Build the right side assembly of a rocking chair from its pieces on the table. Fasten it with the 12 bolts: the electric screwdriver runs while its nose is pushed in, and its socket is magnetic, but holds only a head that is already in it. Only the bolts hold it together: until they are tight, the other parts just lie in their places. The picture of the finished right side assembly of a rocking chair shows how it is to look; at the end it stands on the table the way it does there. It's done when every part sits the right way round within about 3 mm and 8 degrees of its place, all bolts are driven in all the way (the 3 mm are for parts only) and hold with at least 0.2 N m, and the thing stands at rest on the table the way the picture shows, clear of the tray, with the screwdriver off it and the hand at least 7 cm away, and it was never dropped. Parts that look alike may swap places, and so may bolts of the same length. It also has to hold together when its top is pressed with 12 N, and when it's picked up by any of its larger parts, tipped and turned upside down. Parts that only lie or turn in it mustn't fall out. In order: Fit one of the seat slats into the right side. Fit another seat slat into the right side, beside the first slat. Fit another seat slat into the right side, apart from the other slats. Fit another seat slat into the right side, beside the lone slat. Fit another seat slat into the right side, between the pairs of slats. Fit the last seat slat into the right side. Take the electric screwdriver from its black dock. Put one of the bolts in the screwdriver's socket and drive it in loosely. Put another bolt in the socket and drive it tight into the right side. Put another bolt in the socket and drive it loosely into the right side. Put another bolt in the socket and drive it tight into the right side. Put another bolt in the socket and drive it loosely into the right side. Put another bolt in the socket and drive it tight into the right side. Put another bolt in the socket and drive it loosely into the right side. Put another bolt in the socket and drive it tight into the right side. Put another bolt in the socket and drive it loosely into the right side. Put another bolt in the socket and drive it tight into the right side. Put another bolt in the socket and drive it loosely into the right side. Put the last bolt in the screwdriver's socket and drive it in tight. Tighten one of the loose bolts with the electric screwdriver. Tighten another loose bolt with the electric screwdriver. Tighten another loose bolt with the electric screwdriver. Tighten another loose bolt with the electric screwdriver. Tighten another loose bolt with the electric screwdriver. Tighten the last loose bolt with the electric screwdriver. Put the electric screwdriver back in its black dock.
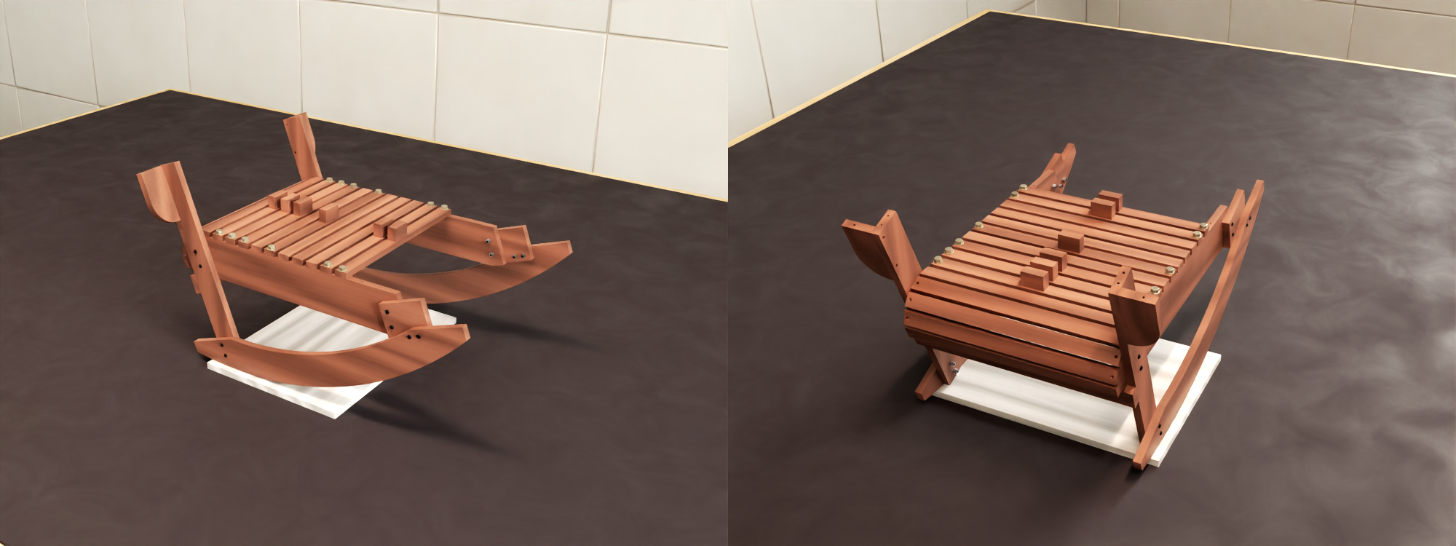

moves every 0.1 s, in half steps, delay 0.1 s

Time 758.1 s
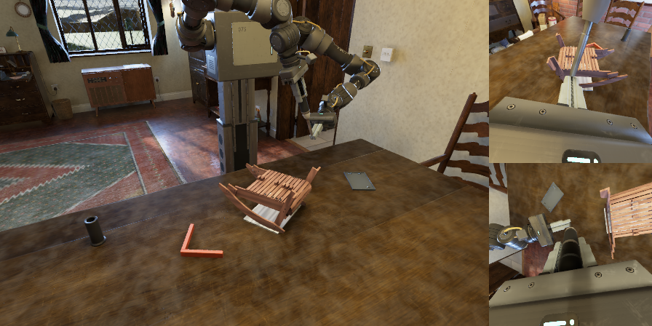C527 R553563494535593510445529421031e472478472 L567603499451539422421519559002e648560593

hold
hold
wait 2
L501500502
L509500513
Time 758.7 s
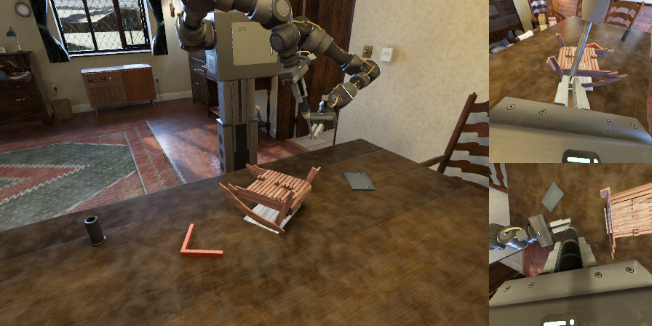C527 R553563494535593510445529421031e472478472 L567603499451539422421519559010e648560593

R496496499 L524498525501500498500
R488490492499500502500 L553502525506504487500
R472484482499500504500 L579504516511508474500
R452492457497500510500 L596508498517514463500e536418489
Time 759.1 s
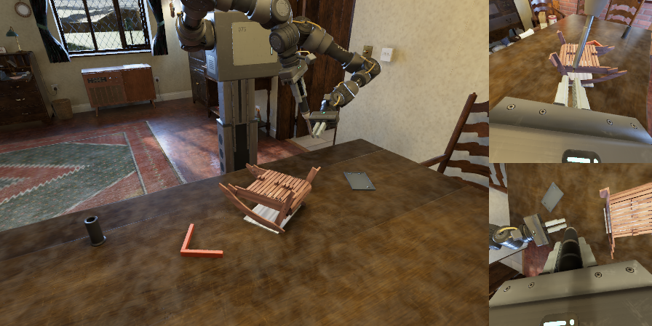C527 R552563493535593510445529421031e471478472 L572603502452542423423520560010e651557597

R433504434496500513500 L602510485523516456500
R423510418496500515500 L604518477526520453500
R420510415493500517500e459486497 L607526480528522452500
R419510419493500519500 L604538485529526454500
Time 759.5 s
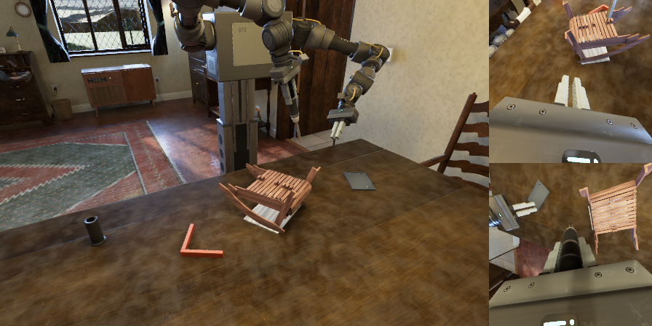C527 R540563482526596508443522421031e463476471 L593606501459564435437532571010e657541594

R418506423493500517500 L601546487531528455500
R418508423495500517500 L596562490533530455500
R417510419495500517500 L588574489533532457500
R419516419495500519500e487494503 L575586492534532460500
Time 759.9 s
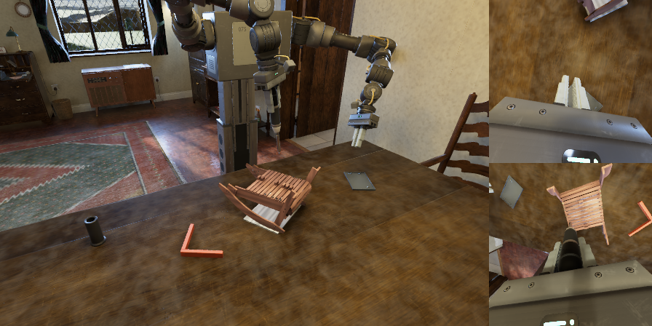C527 R523565466514599504441511420031e455474470 L614615498473586458463531588010e656533580

R425520427493500517500 L568592496535532464500
R442532446494500513500 L560594500536532469500
R462544466497500510500 L551596502535532470500e423520389
R480556482e497552481 L537588500527526477500e420520401
